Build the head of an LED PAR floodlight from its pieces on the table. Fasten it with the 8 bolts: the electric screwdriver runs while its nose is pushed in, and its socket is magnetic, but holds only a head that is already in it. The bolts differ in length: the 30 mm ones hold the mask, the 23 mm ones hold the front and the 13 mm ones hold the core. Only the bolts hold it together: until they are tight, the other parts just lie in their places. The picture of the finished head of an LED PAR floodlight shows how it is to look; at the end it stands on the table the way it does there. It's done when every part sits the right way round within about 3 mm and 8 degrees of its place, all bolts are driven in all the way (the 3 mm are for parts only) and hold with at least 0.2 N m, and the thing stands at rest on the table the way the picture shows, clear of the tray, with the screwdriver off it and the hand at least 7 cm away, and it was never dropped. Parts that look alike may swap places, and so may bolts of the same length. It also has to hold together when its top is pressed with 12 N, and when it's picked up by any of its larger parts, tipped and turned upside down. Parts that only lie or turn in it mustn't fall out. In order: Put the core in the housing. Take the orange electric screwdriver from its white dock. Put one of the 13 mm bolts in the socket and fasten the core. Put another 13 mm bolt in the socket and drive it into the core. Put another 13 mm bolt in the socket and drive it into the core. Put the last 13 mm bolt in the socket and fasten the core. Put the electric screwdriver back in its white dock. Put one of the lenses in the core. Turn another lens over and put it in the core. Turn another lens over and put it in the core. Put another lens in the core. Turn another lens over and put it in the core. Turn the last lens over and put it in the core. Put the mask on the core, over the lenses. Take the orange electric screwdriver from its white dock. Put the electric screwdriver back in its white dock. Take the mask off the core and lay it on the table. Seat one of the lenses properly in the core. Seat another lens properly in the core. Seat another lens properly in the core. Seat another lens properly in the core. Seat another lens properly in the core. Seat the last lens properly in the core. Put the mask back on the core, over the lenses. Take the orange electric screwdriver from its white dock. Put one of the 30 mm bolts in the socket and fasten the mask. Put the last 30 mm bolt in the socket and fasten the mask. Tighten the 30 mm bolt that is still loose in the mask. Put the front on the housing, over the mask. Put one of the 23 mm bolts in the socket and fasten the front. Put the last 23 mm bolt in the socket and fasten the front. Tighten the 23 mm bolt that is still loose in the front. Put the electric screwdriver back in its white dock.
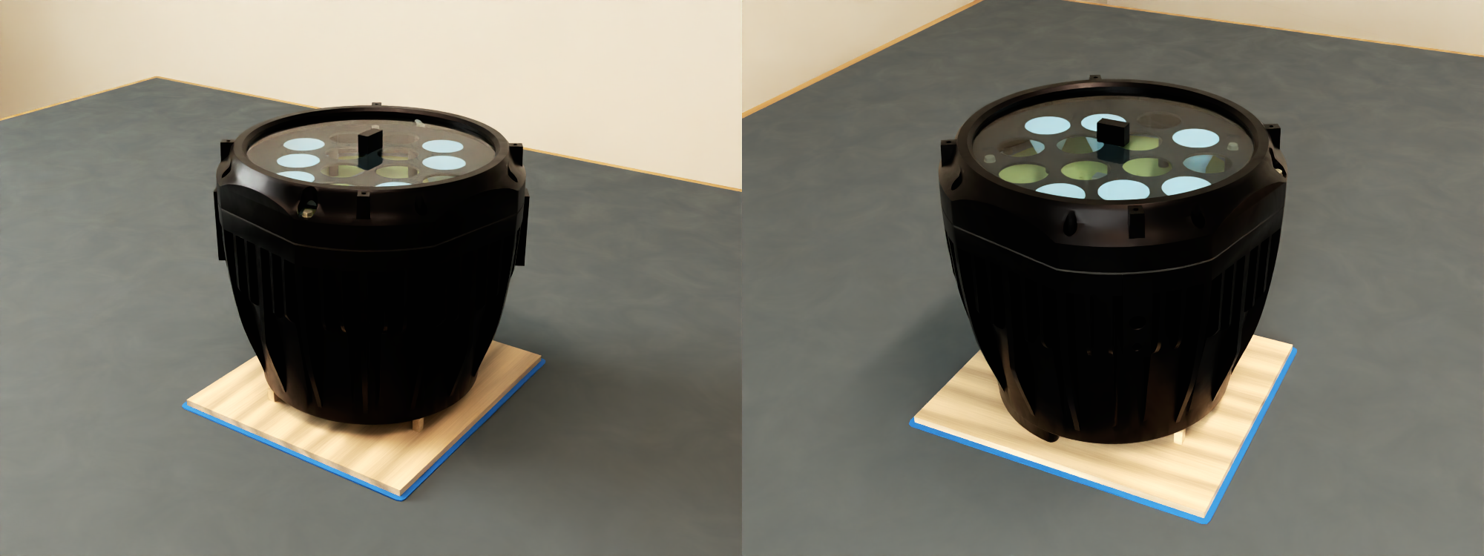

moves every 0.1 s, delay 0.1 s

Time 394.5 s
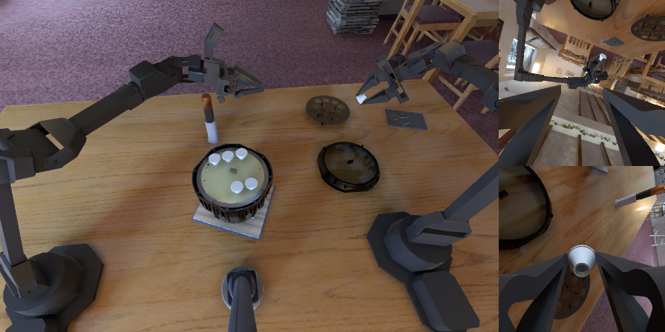C554 R583615400432573506433435536031 L503581382599512510486533593046 E494554

R424467504503489524500 L491495543501484491500
R422468503502488525500 L501491528501490493500
R422469501501488525500 L510486512
R423468498500489526500 L513483501503499496500
R424468496499489526500 L513483494
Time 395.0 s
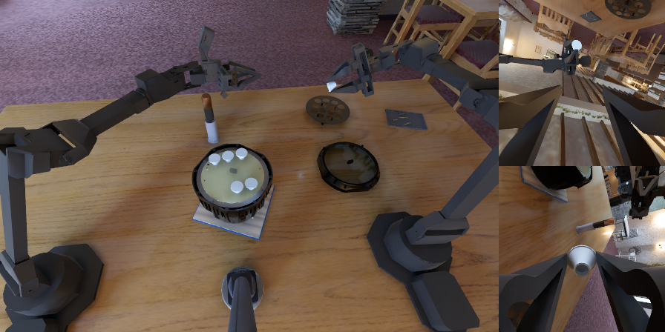C554 R555605401413549495452417527031 L501585399595502532470535589046 E494554

R424467493498490527500
R425466489497490527500
R430466487496490526500
R438467486496491524500
R450470488497493521500
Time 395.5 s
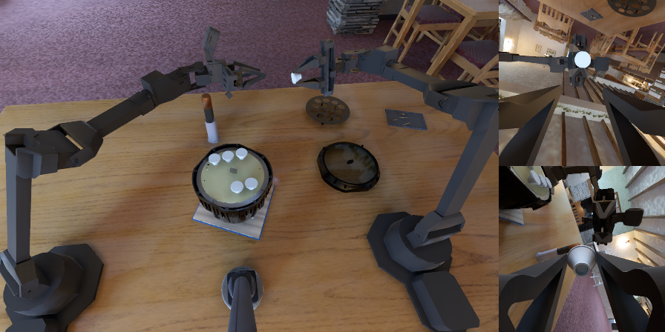C554 R523596397403514479480406529031 L504585398595502531470535589046 E494554

R464475491498495516500
R477480495499497511500
hold
R495486499
hold
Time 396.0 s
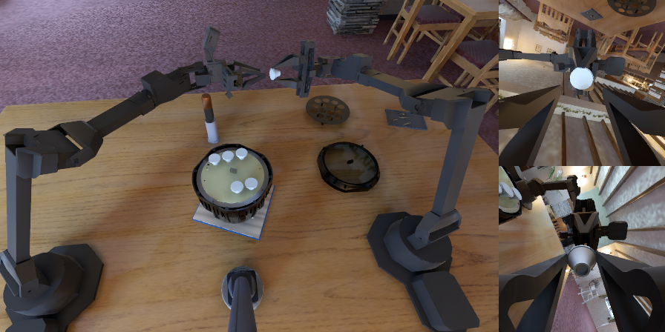C554 R512592394404498474493406533031 L504585398595502531470534589046 E494554

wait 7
L501483497
L505484497
L509485497
L513487497
L516487497
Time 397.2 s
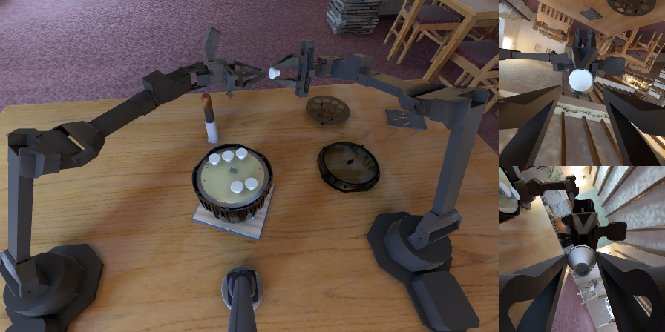C554 R511592395404498474493406533031 L505585399595502531470535589046 E494554

L517487498
L517487499
L516486499
L515484499
L512483497
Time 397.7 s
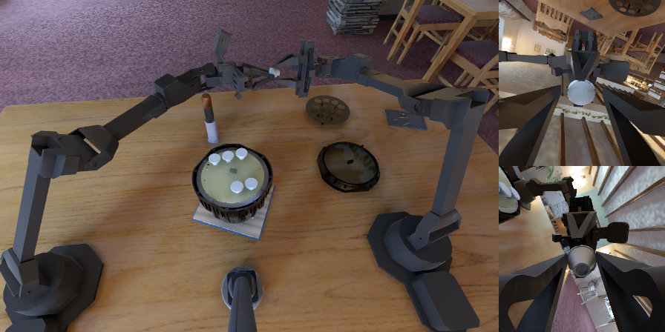C554 R511592395404498474493406533031 L511587400595502531470535589046 E494554

L507482497503500498496
L504482496
hold
L501482496502501498496
hold
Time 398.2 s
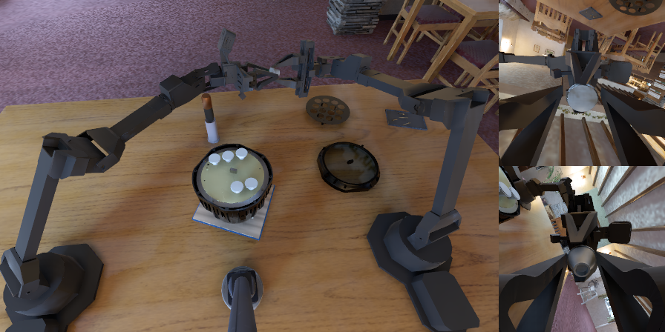C554 R511592395404498474493406533031 L513587400595502532470534589038 E494554

L501482496502501497496
hold
L500482496502500497496
hold
L500482496503500498496
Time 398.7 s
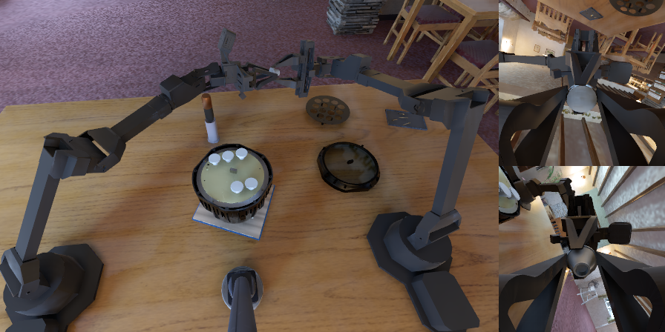C554 R511592395404497474493406533031 L513587400595502531470535589031 E494554

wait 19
R499488498502500503515
hold
hold
R499489498
hold
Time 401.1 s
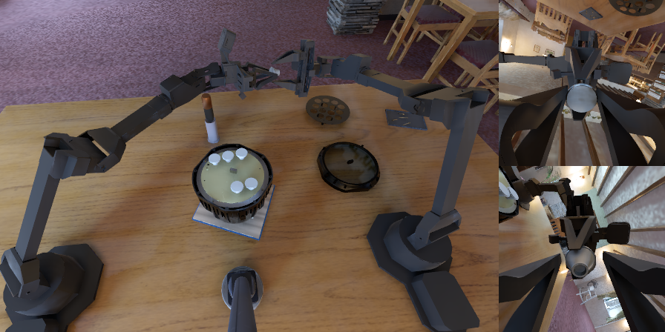C554 R511592395404497474494406533046 L513587400595502531470535589031 E494554

hold
R501488498503500502500
R507486498504500502500
R514485498505500501500 L498480495
R523487498506500498500 L493475494
R530491498508500494500 L491472488504502498500
R534496493512500487500 L493470474503505499500
R535504488517500480500 L497466460503510501500
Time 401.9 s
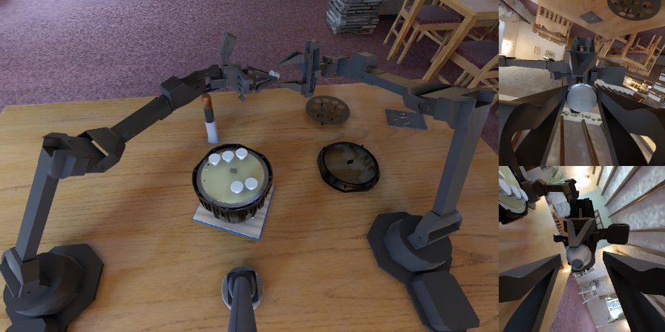C554 R517594395404502473489405530046 L513589399595504530471535589031 E494554

R536510482521499472500 L502469445501514505500
R540515481526499465500 L508475431500519509500
R549518484530500460500 L510481420499522513500
R559518489532501457500 L509487414499523517500
R568514495532502458500 L503494414498522521500
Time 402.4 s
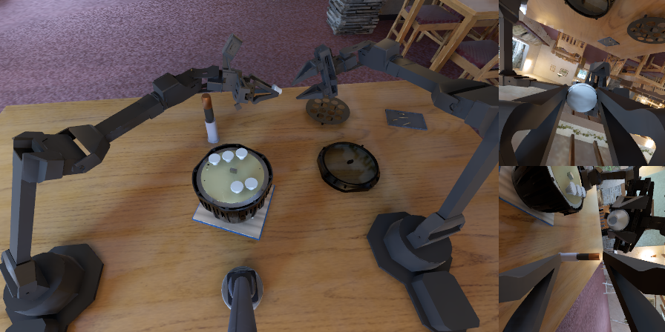C554 R534605389419555481443418501046 L515589376598521506486536592031 E494554

R573508500532502460500 L496499417498520524500
R576500505531503462500 L487503420498518527500
R578492508531503463500 L477506424498515531500
R579484510531503464500 L466508429499512534500
R576478510530503466500 L457508436500508537500
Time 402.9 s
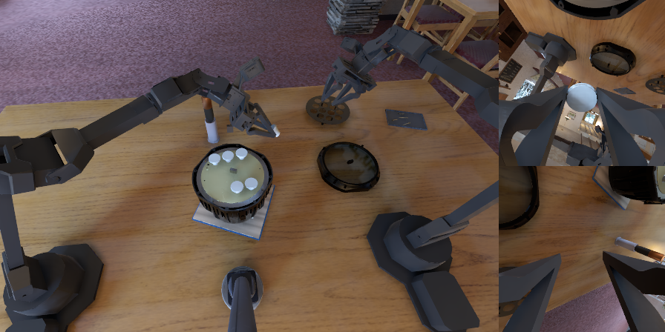C554 R559609389455589507412458480046 L512598350583554483493540591031 E494554

R568474509527503470500 L448506444502503540500
R556473507522503476500 L441503453505498541500
R541476505516502483500 L434499463508494542500
R527481503511502489500 L432496472510490539500
R516485502 L436496481511488534500
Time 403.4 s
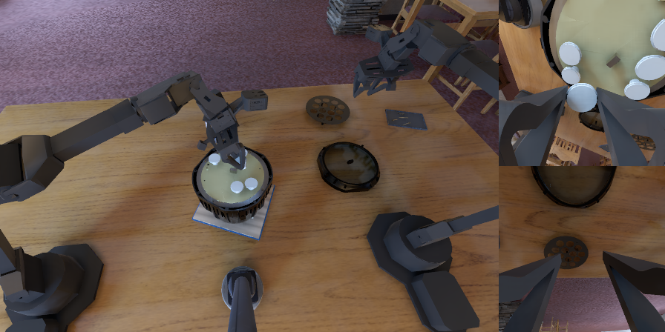C554 R582603393491593535403500476046 L489607330534593484469527591031 E494554

R508488500505501498500 L446499488511488526500
R504490500 L462505493509491518500
L476509495507494510500
L489509496
L496507496
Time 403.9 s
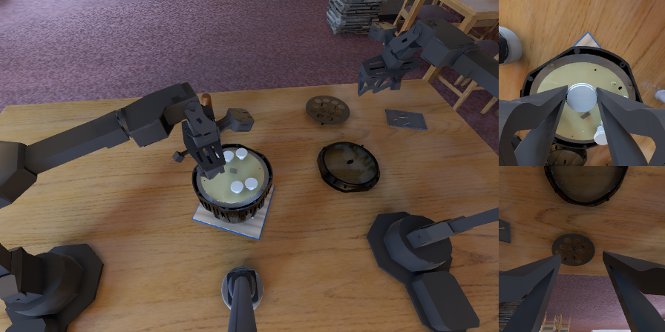C554 R583602393493593537403502476046 L475614327507600495453507588031 E494554

L501506497502499499500
L502504497501499499500
hold
L502498498
hold
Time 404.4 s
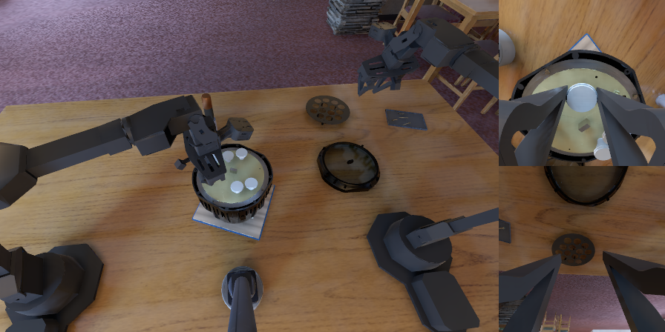C554 R583602393493593537403502476046 L475617327507600496452507587031 E494554

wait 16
L502499498
L503501497
L503503497
L503503496
L503503496
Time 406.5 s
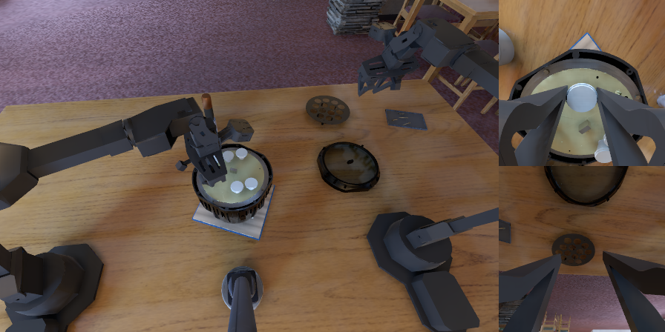C554 R583602393493593537403502476046 L475619326507600496452507587031 E494554

L503503497
L503503497
hold
hold
L502498498
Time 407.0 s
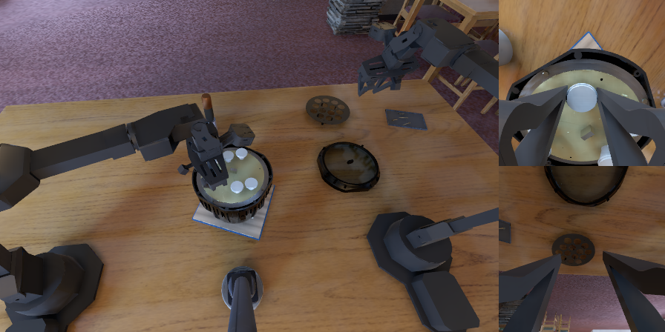C554 R583602393493593537403502476046 L475621326507600496452507587031 E494554

hold
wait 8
L502497498501501499515
L502497498501501499514
hold
hold
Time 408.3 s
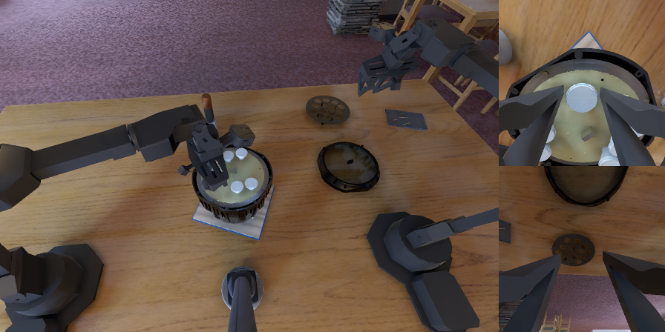C554 R583602393493593537403502476046 L476622326507600496452507587045 E494554

hold
hold
hold
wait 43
R502491500503501501497 L501495499
R501492506502504502500 L502489499501500498500
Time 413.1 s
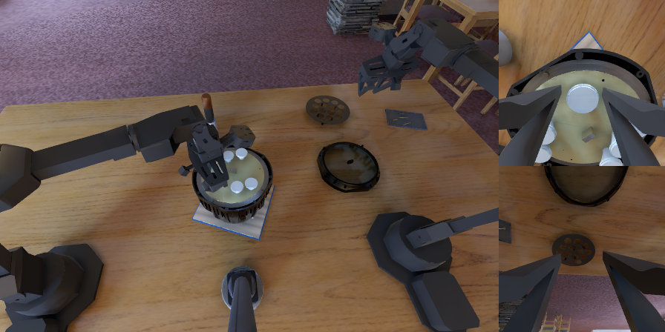C554 R584602393493593537403502476045 L476622326507600496452507588045 E494554

R500494513500508503500 L502481499502500497500
R497496527498515505500 L502475500502500496500
R495499539495523507500 L503470500503500495500
R493503551494531509500 L501466501502499495500
R492509558492538510500 L499463502500497494500
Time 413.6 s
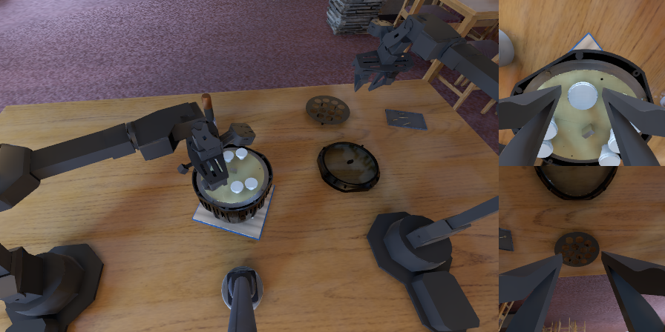C554 R582604402495595532400495499043 L475619326506600496452507588045 E494554

R492516562492542510500 L496461503497492493500
R494523562491544509500 L492462505492486491513
R495532561491546508500 L488466506486478489500
R497541559491549507500 L484470506480472488500
R499548554492549506500 L483472505476467487500
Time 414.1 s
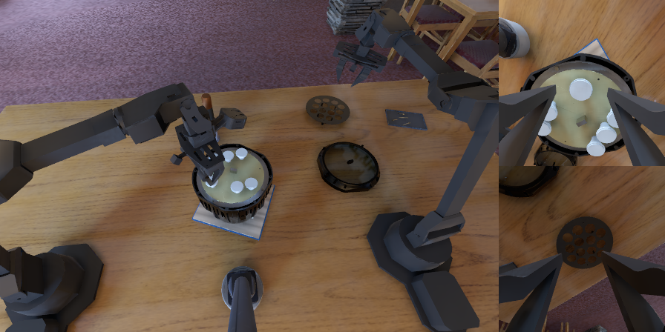C554 R579618425500598518420489559043 L473611326515597483437522574058 E494554

R502551547493546505500 L481473505473465487500
R504551538494540504500 L483469505472465486500
R505550530496534503500 L485464507472465486500
R505547521497525502500 L486461509472465485500
R504542514499516501500 L487459512472466485500
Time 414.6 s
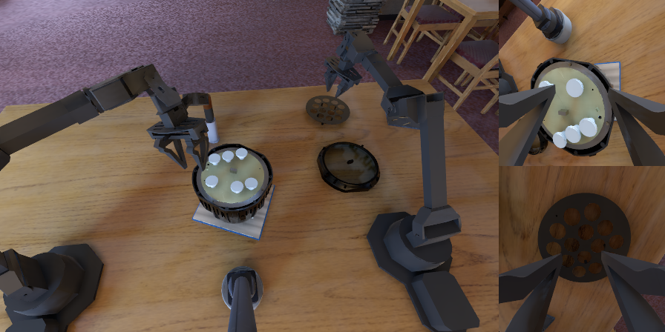C554 R579640438503600507460495592043 L467605329539584462418550528058 E494554

R503532509500509500500 L490463519471466484500
R503521507 L494470526470467485500
R503513504 L499478534471468485500
R503506503 L502485540473470485500
L504494549473470485500
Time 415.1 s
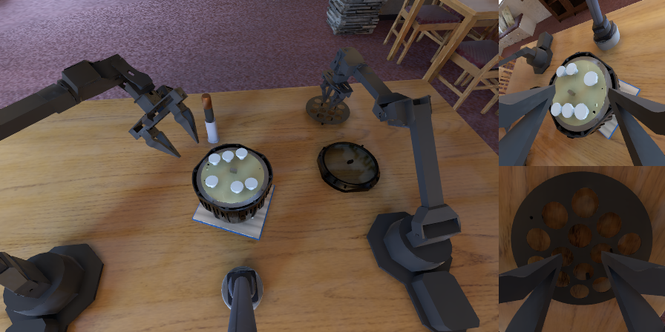C554 R579654441503600504470497595043 L465596340573555459431563463058 E494554

L504500559471469485500
L499504567470467484500
L492507572470466484500
L484509575471466484500
L478512576472467485500
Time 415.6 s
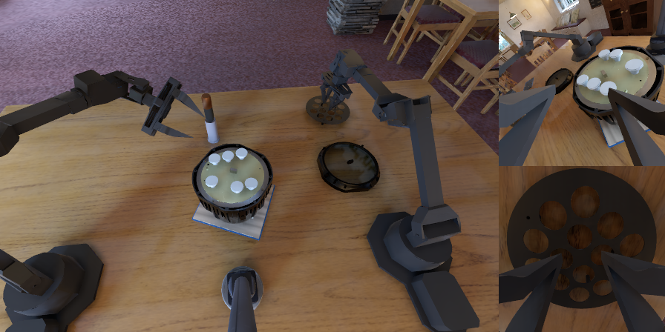C554 R579655441503600504470497595043 L464600364594526479468548418058 E494554

L473514575472468485500
L469515573473469485500
L468515567476472486500
L469515560479474487500
L473514552483478489500
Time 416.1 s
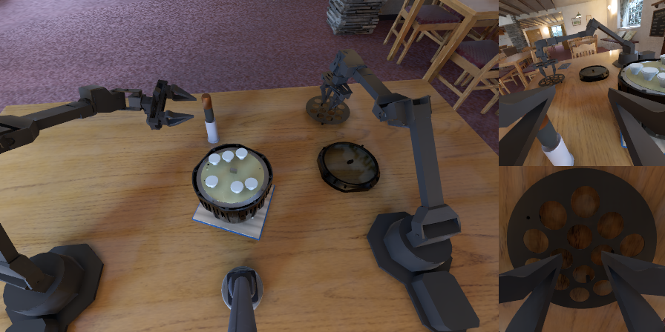C554 R579655440503600504470497595043 L454608392599507512511516402058 E494554

L479512547486481490500
L491509536490486492500
L504503526494491493500
L511496516498495495500
L514493509
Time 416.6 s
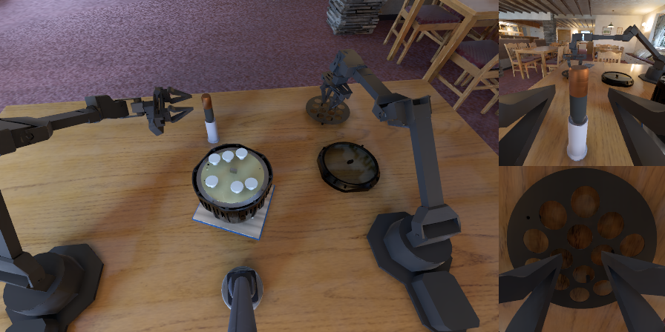C554 R579655440503600504470497595043 L449615404595502530530499404058 E494554

L513490504501500498500
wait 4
L503487501
hold
hold
hold
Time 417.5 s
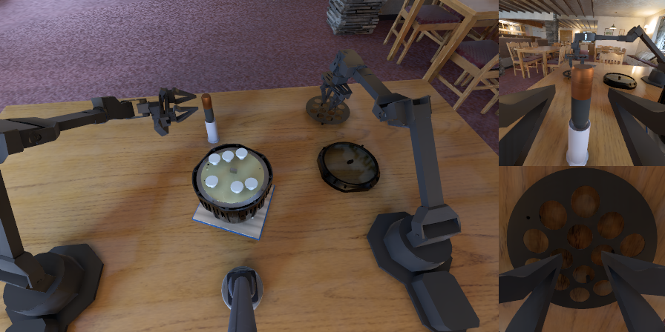C554 R579655440503600504470497595043 L452616406595502530530497405058 E494554

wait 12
R503493503502501501500
hold
hold
hold
hold
hold
R503494503
R504497503502500500500
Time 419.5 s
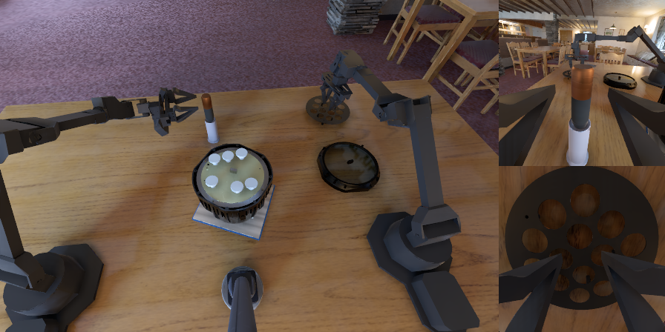C554 R580655441503600504470497595043 L452616406595502530530497405058 E494554

R504499503
R505501503
R504501503
R504502503
R504503503
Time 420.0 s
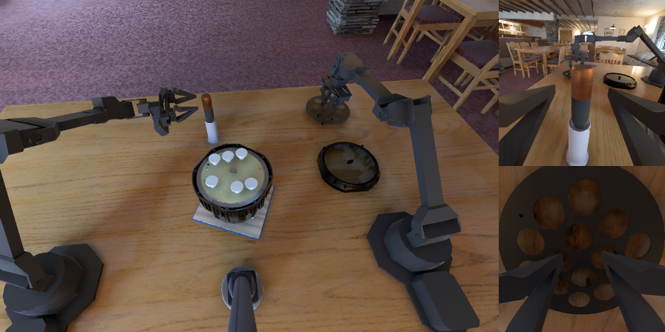C554 R580658441503600505470496595043 L452616406595502530530498405058 E494554

R504502503
R504501502
hold
hold
R503493503
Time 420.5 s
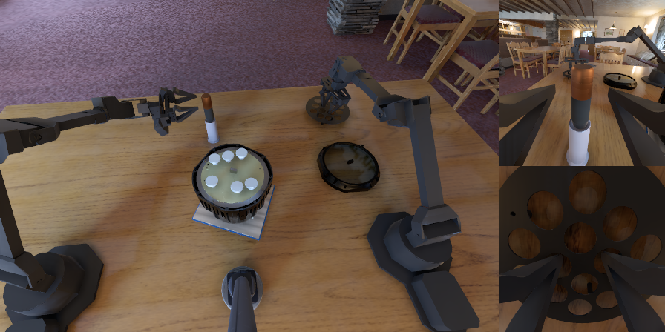C554 R580660441503600504470497595043 L452616406595502530530498405058 E494554

R503492503502500501495
hold
R503492503502500501495
hold
R503491503501500500495
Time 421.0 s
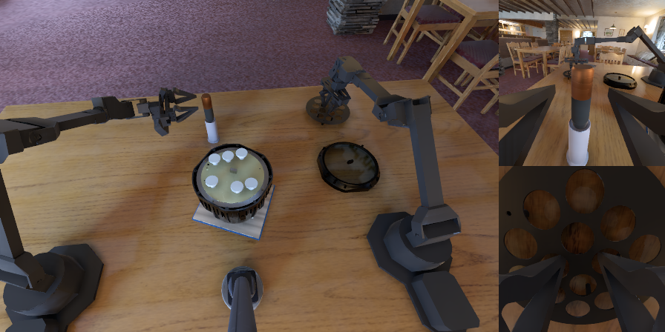C554 R580661441503600505470497595035 L452616406595502530530498405058 E494554

hold
R503491503502500500495
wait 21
L503488501502500498500
L505488502
L509489503
L514489504
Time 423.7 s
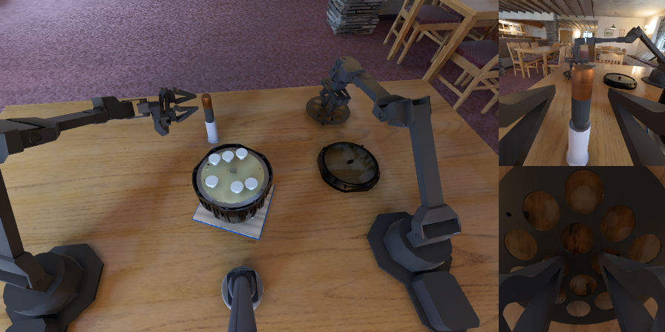C554 R580661441503600504469497595034 L452617406595502531531497405058 E494554

L519489505501500498500
L524488506
L526488506501501497500
L524487505
L520487504
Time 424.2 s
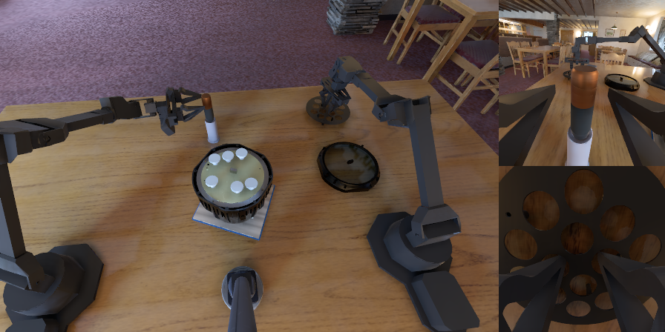C554 R580661441503600504469497595034 L459617408595502530530496405058 E494554

L514486504502500498500
L510486503
hold
L505486502502500498460
L504486501502500498460
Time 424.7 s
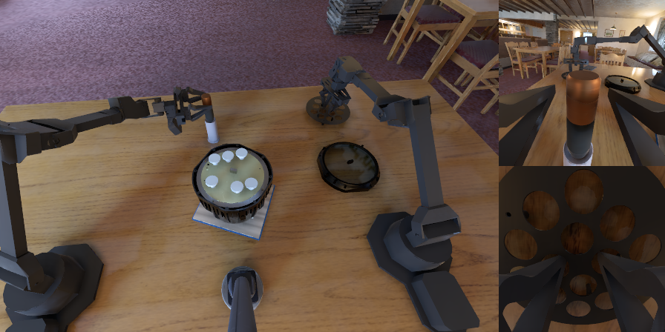C554 R580661441503600504469497595034 L463617408595502530530496405058 E494554

L504486501502500498460
L503486501502500498460
L503486501502500498462
hold
hold
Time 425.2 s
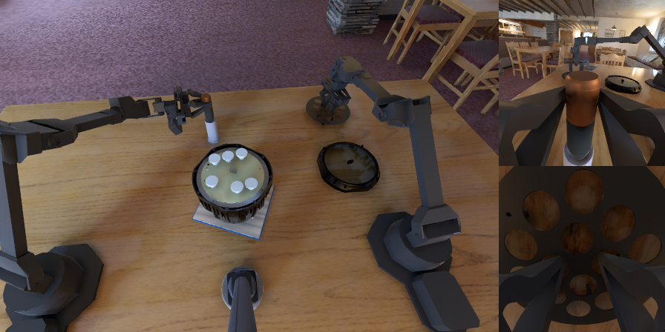C554 R580661441503600504469497595034 L463617409595502530530495405030 E494554

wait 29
R502485504503500501500 L502480500503500498500
R501473507505500501500 L501469499505500498500
R498465507506499501500 L499458499506500498500
R495458506506498501500 L498447500
R489453505507493501500 L497434499507500496500
R483447502507487501500 L496422499
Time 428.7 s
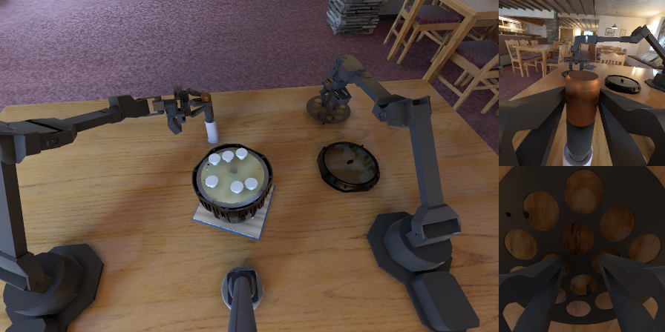C554 R580659440503600504469498595034 L463616409595503530530494405030 E494554

R473443498507478501500 L495413497508500495500
R463442493506469500500 L494405495
R456443489506461500500 L492400489508501496500
R452444485506456499500 L489398482508501496500
R451445483506455499500 L485405474508502496500
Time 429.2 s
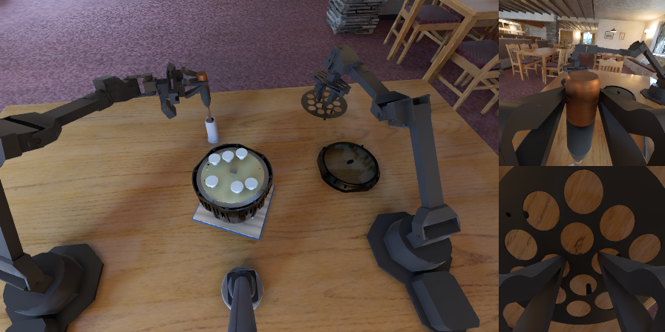C554 R569648436503600505432498573034 L462592407596501529529494404030 E494554

R453445481506454499500 L481419466506502497500
R456447481505456500500 L477429458506503498500
R460448482506459500500 L472438449505503498500
R463449481506460500500 L470442442505503498500
R463448478506458500500 L469443437505503498500
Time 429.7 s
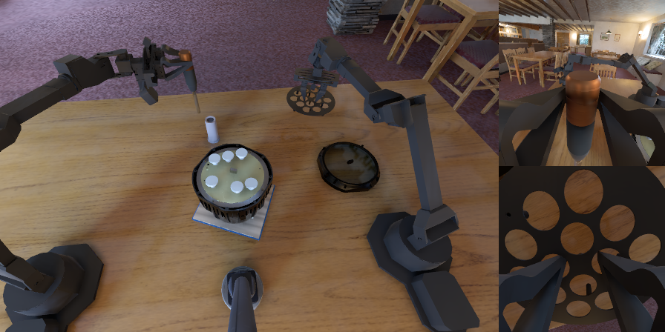C554 R554639429502600505403501526034 L456575395597500525525496403030 E494554

R462447475506456500500 L471447433504503498500
R462446471505455500500 L472453432504503498500
R462446469505454501500 L474460431504503498500
R463446468505454501500 L476467430504503499500
R463447468506454501500 L479473435504503499500
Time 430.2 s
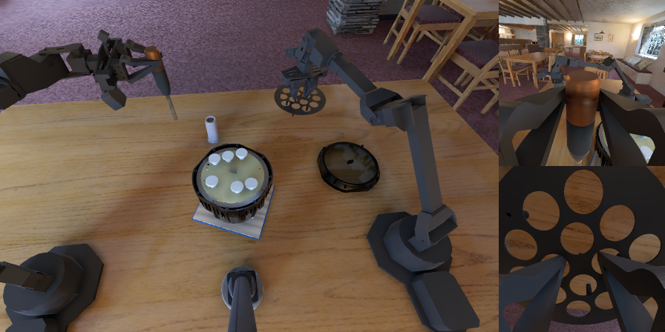C554 R541629418502600506407503464034 L446562371598499521521498402030 E494554

R464448467506454501500 L482479443503503499500
R466448465506454501500 L486484455
R469449464506454501500 L489487466
R471449463506454501500 L492488476
R474451461506454501500
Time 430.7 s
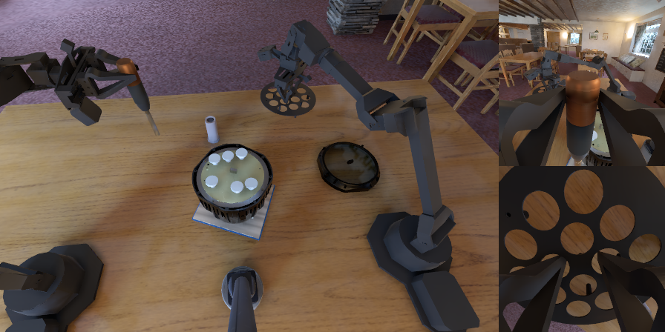C554 R527618404500600506453506412034 L441559353599500517517499402030 E494554

R475452459505455501500
R477453458505455501500 L497488494
R479456456505454501500
R480457456505454501500 L497488495503500498500
R482457455505454501500
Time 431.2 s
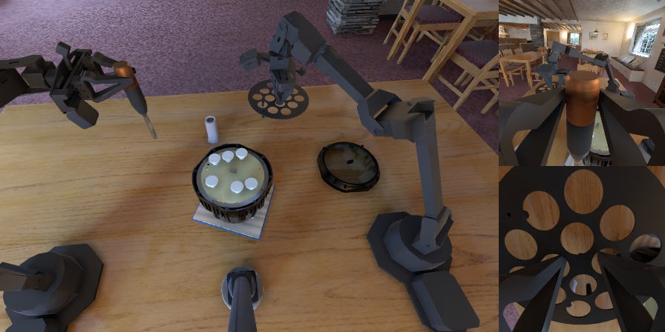C554 R517608389498600508516508402034 L441559352599500517517498401030 E494554

R484458453504454500500
R485458453504454500500
R487457453504454501500
R487457455505454502500
R488459456505454502500
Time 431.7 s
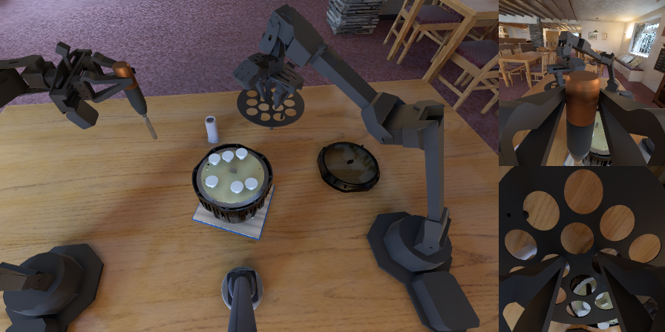C554 R510599372497600507573506432034 L441559352599500517517498401030 E494554

R486467459505454502500
R482480462504454501500
R478489465503455501500
R475494467504454501500
R473497468504456501500
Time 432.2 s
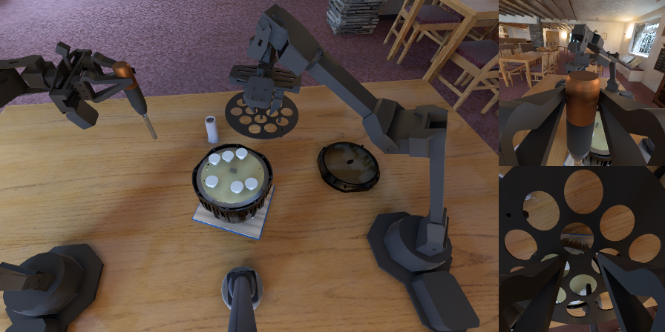C554 R504596360496600506598505483034 L441559352599500517517498401030 E494554

R472501470504458501500
R473502470503459501500
R473502469503458501500
R474502468503457501500
R474503465504456501500
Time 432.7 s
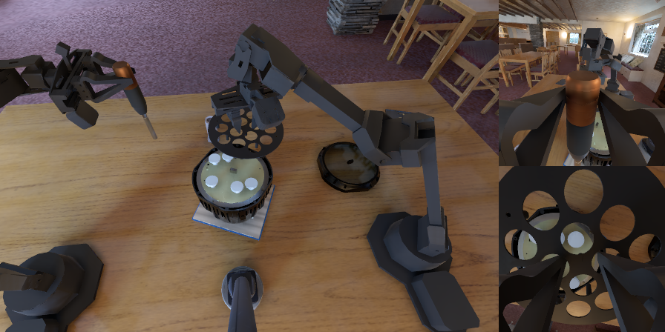C554 R493601347495600506588502547034 L441559352599500517517498401030 E494554

R477504466503460501500
R482504469503467501500
R489507476502476500500
R494512484501485500500
R497511490
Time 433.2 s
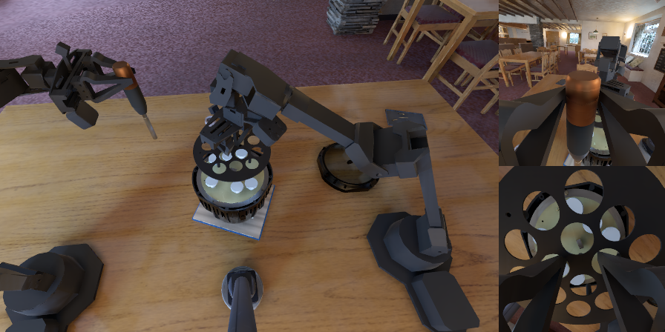C554 R486606337494600506561499579034 L441559352599500517517498401030 E494554

R499506493501496502500
R501497495
R501491495
R502487496
hold
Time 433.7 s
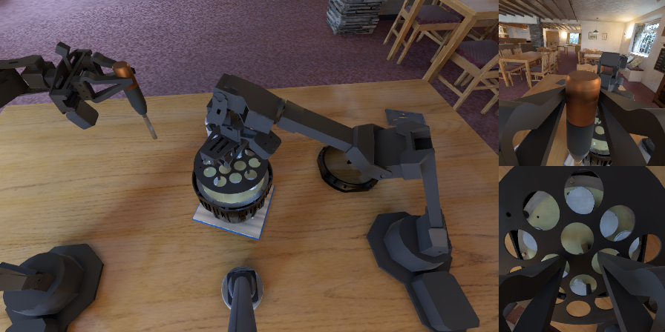C554 R485615336497600505558498582034 L441559352599500517517498401030 E494554

hold
hold
hold
R501480497
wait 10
R501481497
R502483495
R502484494
R502484493
